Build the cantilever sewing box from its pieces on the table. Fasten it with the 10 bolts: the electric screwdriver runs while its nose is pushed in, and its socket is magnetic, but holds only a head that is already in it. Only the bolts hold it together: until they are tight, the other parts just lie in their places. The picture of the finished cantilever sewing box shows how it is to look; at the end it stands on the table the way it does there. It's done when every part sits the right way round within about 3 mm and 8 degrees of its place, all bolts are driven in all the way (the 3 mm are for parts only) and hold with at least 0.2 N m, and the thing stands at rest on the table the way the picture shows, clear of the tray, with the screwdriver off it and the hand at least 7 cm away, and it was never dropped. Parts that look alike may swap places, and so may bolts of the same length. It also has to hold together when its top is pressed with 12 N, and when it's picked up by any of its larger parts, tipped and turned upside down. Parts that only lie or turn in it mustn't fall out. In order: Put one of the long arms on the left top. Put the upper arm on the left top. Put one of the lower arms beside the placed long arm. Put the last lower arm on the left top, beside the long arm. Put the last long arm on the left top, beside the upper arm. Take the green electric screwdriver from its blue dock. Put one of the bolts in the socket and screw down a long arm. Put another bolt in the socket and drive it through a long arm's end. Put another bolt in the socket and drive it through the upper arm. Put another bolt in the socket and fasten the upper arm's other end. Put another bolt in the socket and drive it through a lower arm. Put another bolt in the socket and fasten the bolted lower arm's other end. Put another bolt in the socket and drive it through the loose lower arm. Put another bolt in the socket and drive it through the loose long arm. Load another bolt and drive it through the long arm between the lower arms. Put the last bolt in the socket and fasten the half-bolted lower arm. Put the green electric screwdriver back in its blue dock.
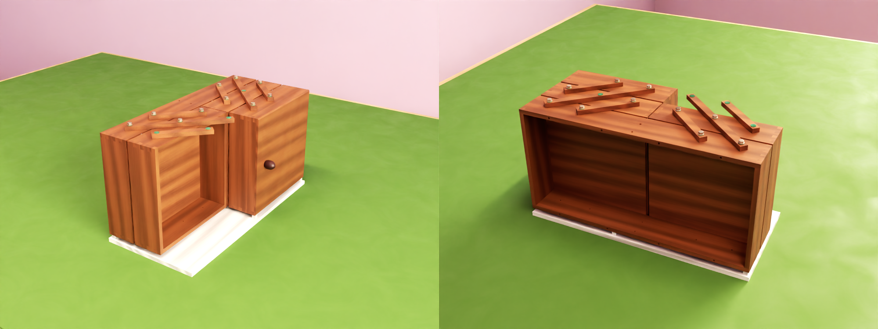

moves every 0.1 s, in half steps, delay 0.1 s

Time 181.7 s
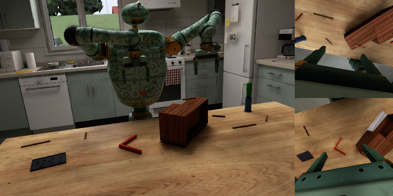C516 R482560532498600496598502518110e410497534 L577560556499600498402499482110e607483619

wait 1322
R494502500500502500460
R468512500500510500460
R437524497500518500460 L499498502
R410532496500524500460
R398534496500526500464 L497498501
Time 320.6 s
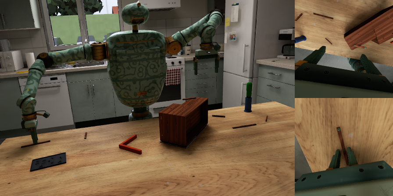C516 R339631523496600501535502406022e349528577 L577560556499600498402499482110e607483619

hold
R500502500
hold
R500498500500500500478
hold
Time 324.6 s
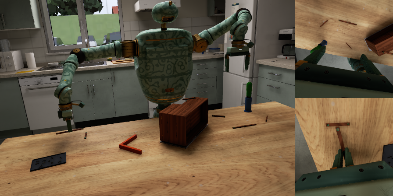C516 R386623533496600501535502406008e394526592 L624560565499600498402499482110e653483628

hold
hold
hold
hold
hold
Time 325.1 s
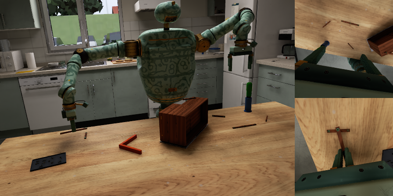C516 R389623533496600501535502406008e397526593 L627560566499600498402499482110e657483629

hold
hold
hold
hold
hold
hold
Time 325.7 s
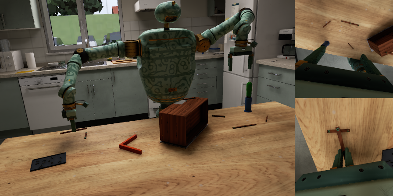C516 R390623533496600501535502406008e397526593 L627560566499600498402499482110e657483629

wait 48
R506496500500498500500
R527486497500492500500
R553474493500486500500
R578462489500478500500
R591454487500474500500
R596452487500472500500
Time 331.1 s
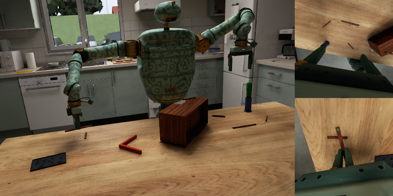C516 R399618532496600500544502410008e397526595 L627560566499600498402499482110e657483629

R596452487501472498500
R594454486501472498500
R593454488503474499500
R596454487500472500500
R596454487500472500500
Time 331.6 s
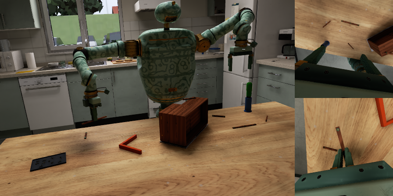C516 R424606528496600500564502424008e398524591 L627560566499600498402499482110e657483629

R598458487500472500500e522484450
R600460486501472498500
R598464485501472498500
R600466486501472498500
R600466486500472500500e545478433
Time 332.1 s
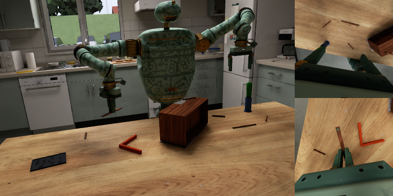C516 R450595524496600498582502442008e404521578 L627560566499600498402499482110e657483629

R602466487500472500500
R602466487500474500500
R604468487501474498500
R602474487501472498500
R603476483501472498500
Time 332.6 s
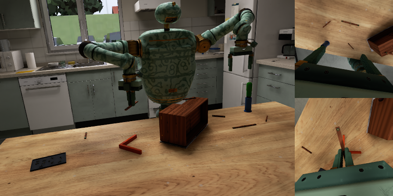C516 R476587521496600498593503464008e418515561 L627560566499600498402499482110e657484629

R604478481500472500500
R603478483498472499500
R605478484498472499500
R605478484499472497500
R605480484501472498500
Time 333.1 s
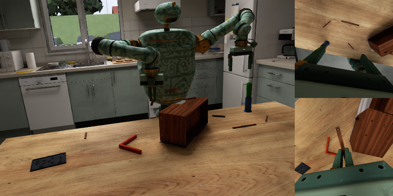C516 R504581516497600497599503489008e440511547 L627560566499600498402499482110e657484629

R601486484500474500500
R589508487498474499500
R573530491498478499500
R540546495499486497500
R513546498499492497500
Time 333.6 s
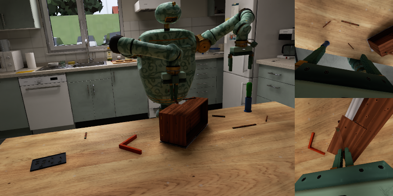C516 R529581513497600497599503512008e463511540 L627560566499600498402499482110e657484629

R497528501
R497510501
hold
hold
hold
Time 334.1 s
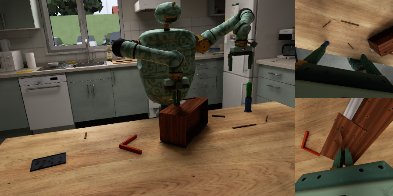C516 R530587513499600497599502516008e465515539 L627560566499600498402499482110e657484629

hold
hold
R499498502
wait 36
R504504501
R511514504
R515524505
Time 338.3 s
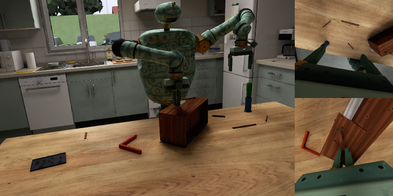C516 R531588513499600497599502516008e465515539 L627560566499600498402499482110e657484629

R510524501
R504516499
R499510502
R499508502
R500506500
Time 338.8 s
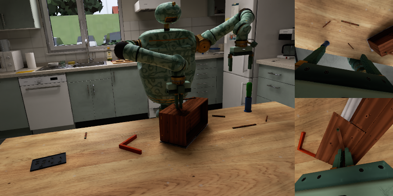C516 R533593513498600497599502516008e467519539 L627560566499600498402499482110e657484629

R500504500
hold
hold
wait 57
R500502500498500499515
R500502500498500499510
